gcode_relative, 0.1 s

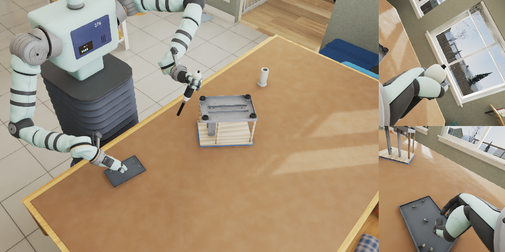R 435 -221 799, -11 37 -92, 98 19 -4, 3, tips 15 28 90, 15 51 92, 5 37 62. L 598 29 1150, 60 -76 26, -80 -53 28, 0, tips 31 -54 86, 17 -29 62, 5 -27 61. Base. Camera 1162 -674 1892, -44 54 -72, 77 64 1

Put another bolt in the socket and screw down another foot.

T1 G91 G1 X-1.6 Y0.9 Z-0.3 A-0.1 B-1.6 C1.6 S3.0
T2 G91 G1 X4.0 Y13.8 Z-1.6 A2.8 B-2.3 C-1.0 S0.0
